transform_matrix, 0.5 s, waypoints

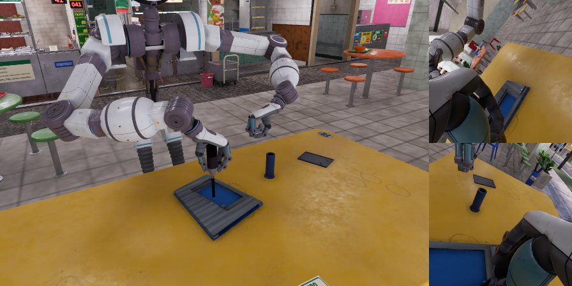R 683 15 944, -6 -1 -100, 17 98 -2, 23, tips 21 30 153, 33 71 154, 9 77 155. L 511 316 920, 27 -27 -92, 10 96 -25, 0, tips 23 -52 133, 28 -64 135, 9 -54 86. Base. Camera 1529 -368 1458, -83 38 -42, 43 90 -3
right matrix: -0.983 0.174 -0.056 0.683 0.175 0.984 -0.012 0.015 0.053 -0.022 -0.998 0.944; gripper: 0.023; thumb: 0.021 0.030 0.153; index: 0.033 0.071 0.154; middle: 0.009 0.077 0.155
left matrix: -0.956 0.104 0.274 0.511 0.029 0.963 -0.267 0.316 -0.291 -0.247 -0.924 0.920; gripper: 0.000; thumb: 0.023 -0.052 0.133; index: 0.028 -0.064 0.135; middle: 0.009 -0.054 0.086
base: 0.000 0.000 0.000

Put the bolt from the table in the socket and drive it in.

right matrix: -0.983 0.175 -0.049 0.684 0.176 0.984 -0.020 0.015 0.045 -0.028 -0.999 0.940; gripper: 0.009; thumb: 0.023 0.061 0.143; index: 0.030 0.056 0.148; middle: 0.008 0.058 0.146
left matrix: -0.956 -0.240 0.169 0.547 -0.265 0.952 -0.150 0.345 -0.125 -0.188 -0.974 0.958; thumb: 0.024 -0.043 0.133; index: 0.026 -0.073 0.135; middle: 0.009 -0.054 0.093
